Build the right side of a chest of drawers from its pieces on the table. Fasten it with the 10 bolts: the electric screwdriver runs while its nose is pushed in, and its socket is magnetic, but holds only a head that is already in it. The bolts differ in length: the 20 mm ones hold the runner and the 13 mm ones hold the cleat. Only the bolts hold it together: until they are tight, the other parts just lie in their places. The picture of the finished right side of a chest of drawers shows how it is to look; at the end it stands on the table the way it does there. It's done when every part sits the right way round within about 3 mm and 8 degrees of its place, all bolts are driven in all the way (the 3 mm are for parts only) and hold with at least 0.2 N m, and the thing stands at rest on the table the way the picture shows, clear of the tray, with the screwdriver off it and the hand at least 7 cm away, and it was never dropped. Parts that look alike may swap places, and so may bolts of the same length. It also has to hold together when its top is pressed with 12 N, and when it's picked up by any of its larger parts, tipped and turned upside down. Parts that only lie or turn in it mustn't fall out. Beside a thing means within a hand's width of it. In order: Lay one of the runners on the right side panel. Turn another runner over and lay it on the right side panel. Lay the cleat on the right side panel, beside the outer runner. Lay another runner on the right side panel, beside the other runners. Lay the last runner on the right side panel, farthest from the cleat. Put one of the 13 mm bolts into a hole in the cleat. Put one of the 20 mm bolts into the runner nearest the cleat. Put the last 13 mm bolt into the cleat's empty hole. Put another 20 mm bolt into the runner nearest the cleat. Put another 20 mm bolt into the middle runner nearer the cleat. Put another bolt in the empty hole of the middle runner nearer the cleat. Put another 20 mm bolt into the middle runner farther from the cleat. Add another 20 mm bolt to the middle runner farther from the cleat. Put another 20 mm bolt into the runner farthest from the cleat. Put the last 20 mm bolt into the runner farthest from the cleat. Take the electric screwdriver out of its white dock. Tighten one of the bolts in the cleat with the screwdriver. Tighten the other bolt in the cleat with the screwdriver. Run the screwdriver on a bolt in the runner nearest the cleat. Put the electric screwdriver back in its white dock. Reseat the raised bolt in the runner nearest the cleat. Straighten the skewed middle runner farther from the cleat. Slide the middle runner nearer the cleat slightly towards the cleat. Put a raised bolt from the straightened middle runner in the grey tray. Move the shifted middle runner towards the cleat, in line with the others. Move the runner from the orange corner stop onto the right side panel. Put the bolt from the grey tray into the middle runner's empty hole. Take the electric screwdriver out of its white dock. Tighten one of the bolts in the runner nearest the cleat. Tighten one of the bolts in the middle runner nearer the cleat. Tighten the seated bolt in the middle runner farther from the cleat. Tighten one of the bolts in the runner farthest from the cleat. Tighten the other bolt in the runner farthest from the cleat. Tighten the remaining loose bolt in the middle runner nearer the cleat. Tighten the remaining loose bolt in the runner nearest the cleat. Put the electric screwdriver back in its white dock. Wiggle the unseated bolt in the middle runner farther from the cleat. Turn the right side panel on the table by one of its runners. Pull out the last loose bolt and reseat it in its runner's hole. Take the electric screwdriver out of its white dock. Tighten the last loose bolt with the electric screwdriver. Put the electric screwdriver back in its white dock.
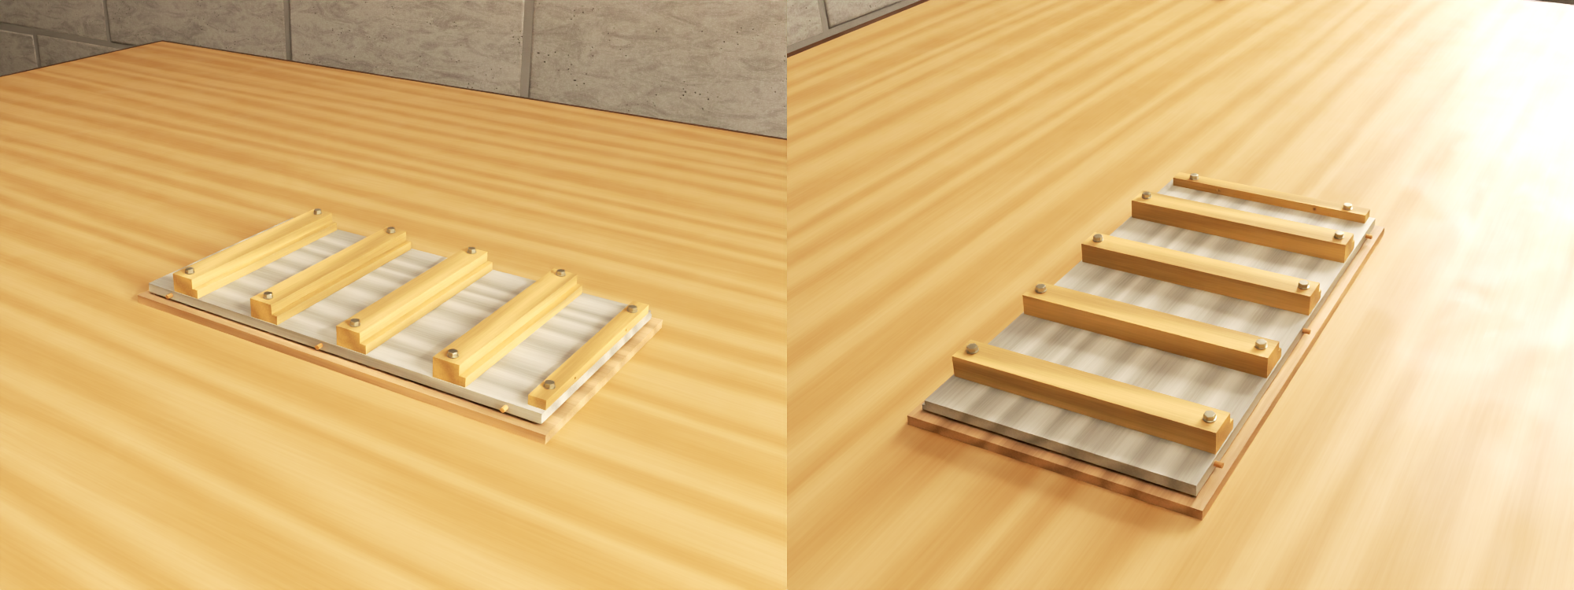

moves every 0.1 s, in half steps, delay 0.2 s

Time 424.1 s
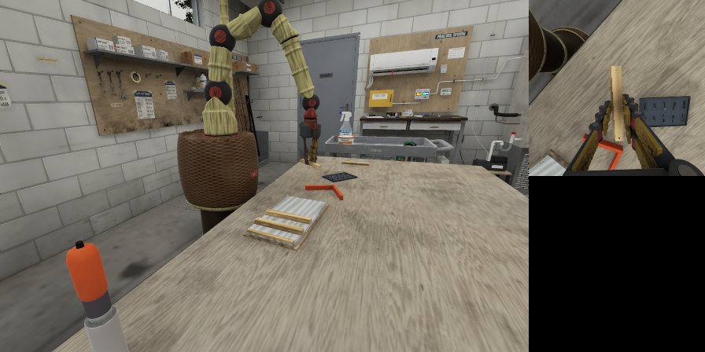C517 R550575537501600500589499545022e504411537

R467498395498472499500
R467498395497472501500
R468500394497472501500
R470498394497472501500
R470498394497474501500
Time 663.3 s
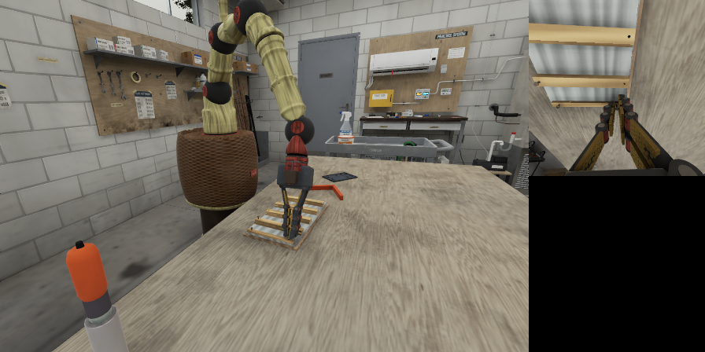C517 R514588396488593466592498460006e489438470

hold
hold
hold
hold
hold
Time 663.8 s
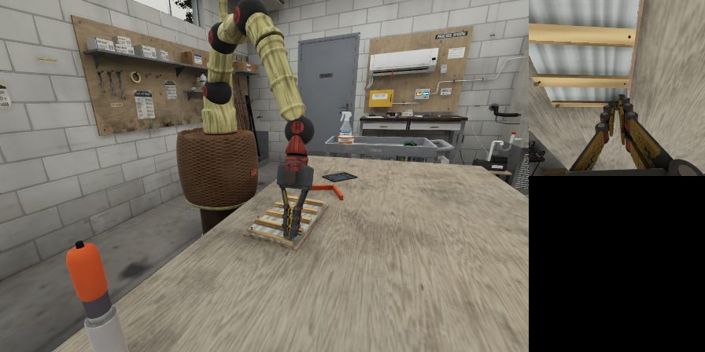C517 R514588396488593466592498460006e489438470

hold
hold
hold
hold
hold
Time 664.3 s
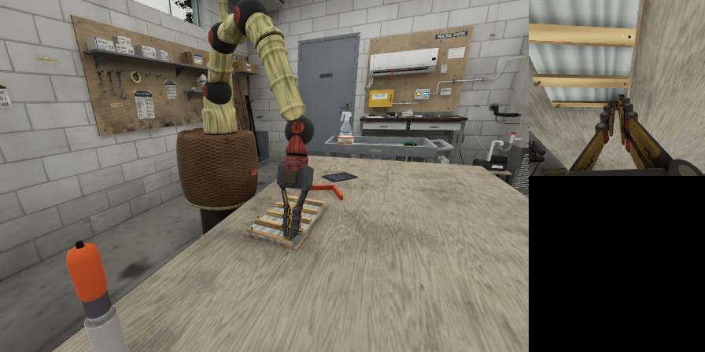C517 R513588396488593466592498460006e489438470

hold
hold
hold
R499498502
hold
hold
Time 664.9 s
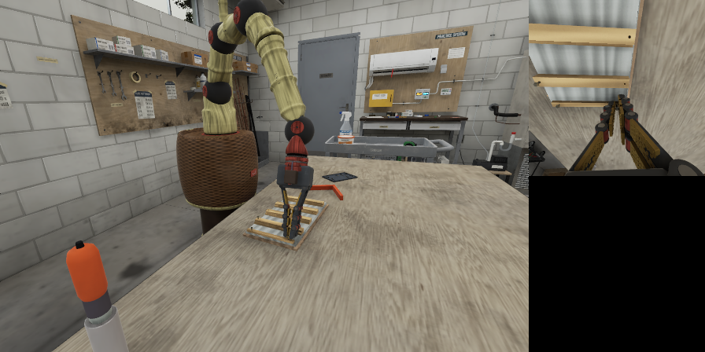C517 R513588396488593466592498460006e489438470

R499496502
R499498502500500500507
hold
hold
hold
R499494504
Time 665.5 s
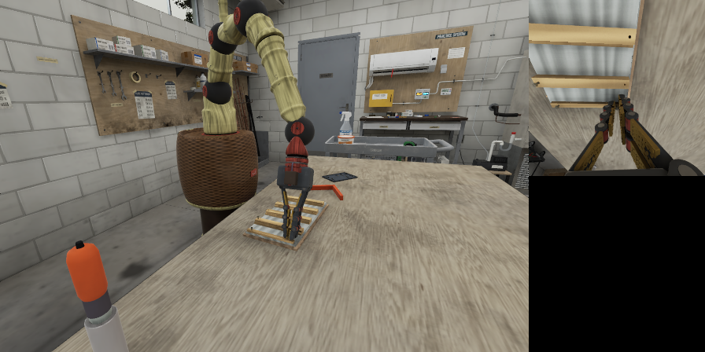C517 R514589396487593467592498460011e489438470

R499488502
R499480502
R501470503
R504462512502498501503
R512460526504498500500
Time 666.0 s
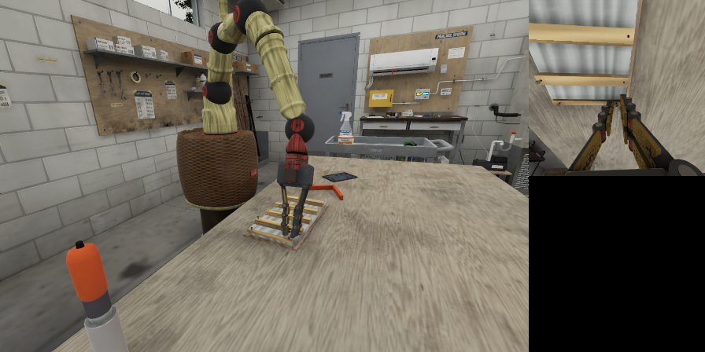C517 R514586396488593467592498460013e489437470

R520464544508496497500
R530474567513494494500
R540482586515494495503
R547488595517494494495
R551490596519492494500
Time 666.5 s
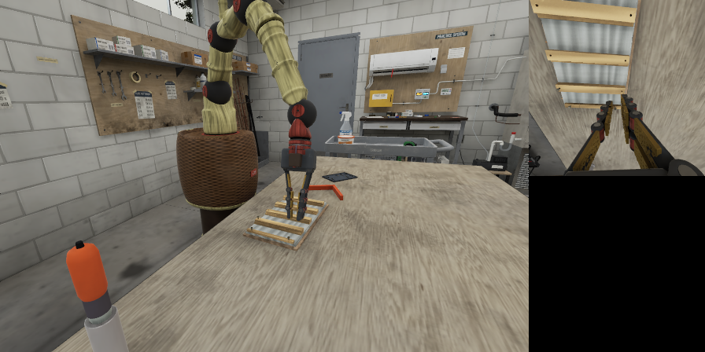C517 R519578407491596473593498463016e489428475

R550492600519490494500
R551492603519488494505
R549492602517484496500
R548494600512480496500
R550498600508476497500
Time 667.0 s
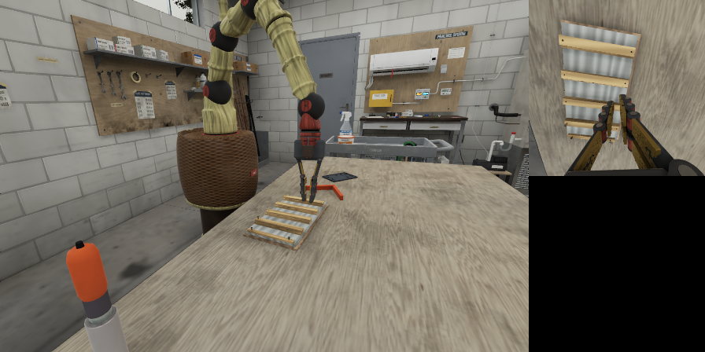C517 R533576433497599487596499472012e494421484

R550498600507474498500
R551496601506474500500
R549498602504474500500
R548500600504472500500
R547500597504472500500
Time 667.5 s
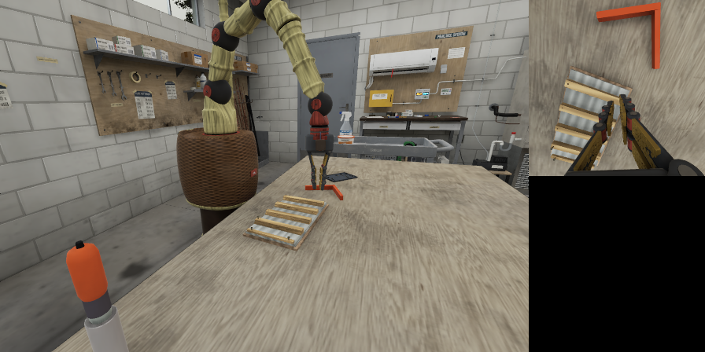C517 R546576459500600492600499494012e501418496

R547498595507472498500
R548498593507472498500
R550496594504474500500
R551496596504474500500
R552496599504474500500
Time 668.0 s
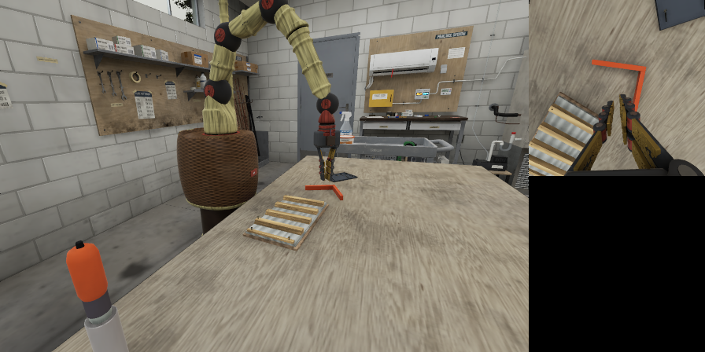C517 R559576484501600495598499519012e508417509

R550498598504476500500
R550502598504480500500
R549506596504482500500
R548512593504486500500
R544516592503490499500
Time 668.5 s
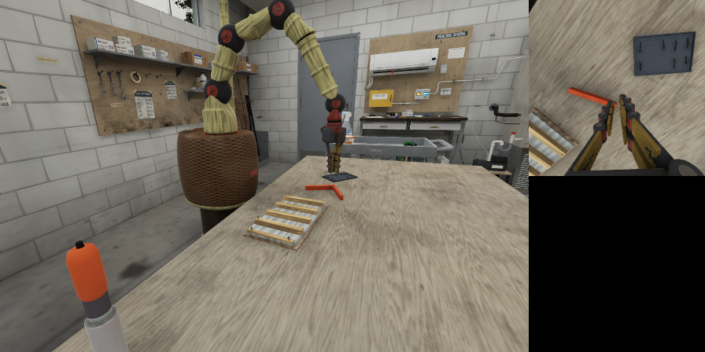C517 R573577510501600498592500539012e516419523

R544514592503492499500
R543514589501492498500
R538518579501492498500
R533522566503494499500
R525526548503496499500
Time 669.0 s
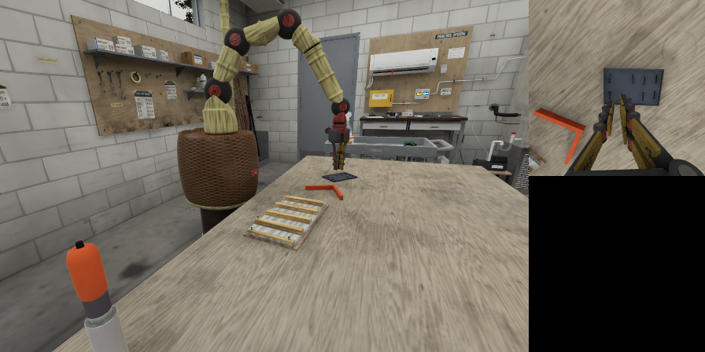C517 R585581535501600498588500547012e524425537

R515528529
R504522512
R499512504
hold
R496500499
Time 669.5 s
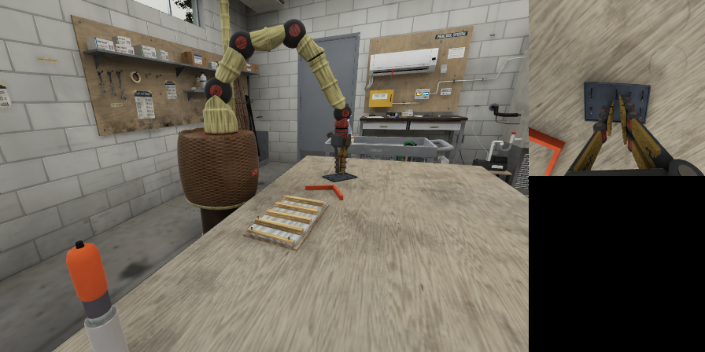C517 R590588544501600499587499549011e530432543

hold
hold
R498496499
hold
hold
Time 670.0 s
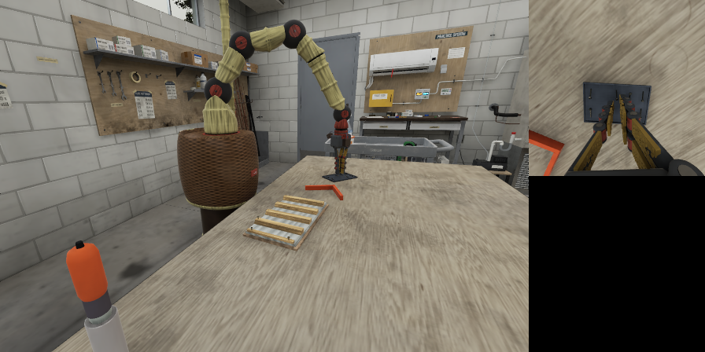C517 R590589544502600499587499549012e530433543

hold
hold
hold
hold
hold
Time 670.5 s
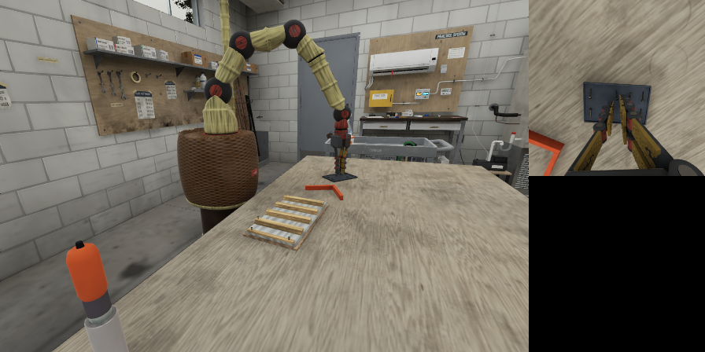C517 R590589544502600499587499549012e530433543

hold
hold
hold
hold
hold
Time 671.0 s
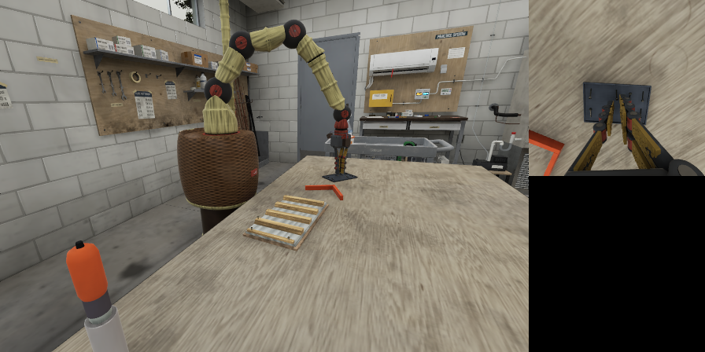C517 R590589544502600499587499549012e530433543

hold
hold
hold
hold
hold
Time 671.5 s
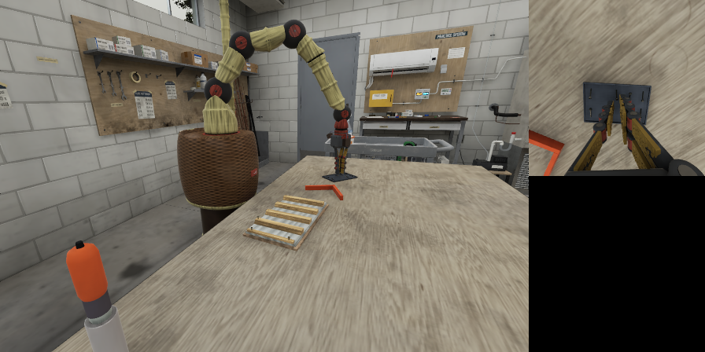C517 R590589544502600499587499549012e530433543

hold
hold
hold
hold
hold
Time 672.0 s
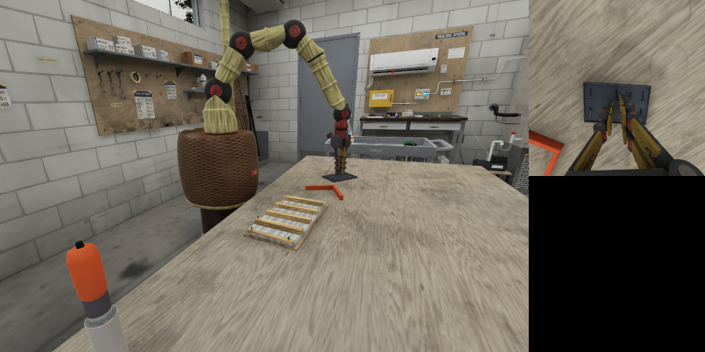C517 R590589544502600499587499549012e530433543

hold
hold
hold
hold
hold
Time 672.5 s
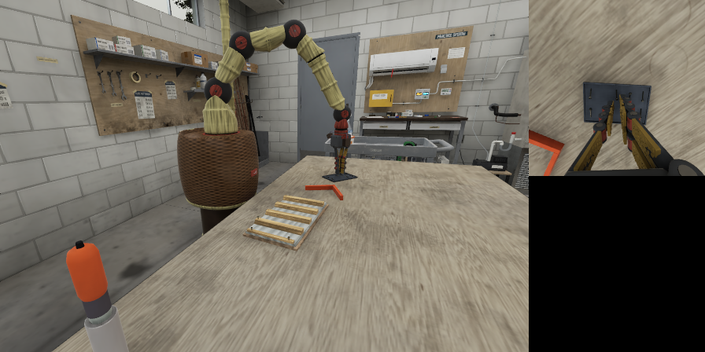C517 R590589544502600499587499549012e530433543

hold
hold
hold
hold
hold
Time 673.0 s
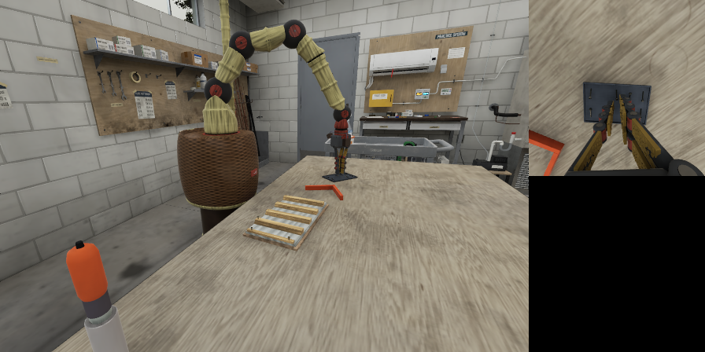C517 R590589544502600499587499549012e530433543

hold
hold
hold
hold
hold
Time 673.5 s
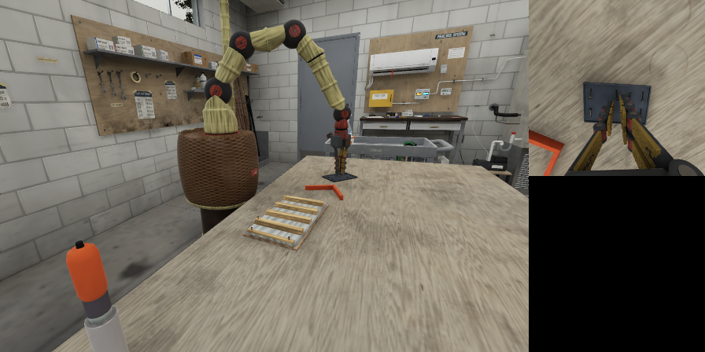C517 R590589544502600499587499549012e530433543

hold
hold
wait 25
R498502499
R498510499
R498516499
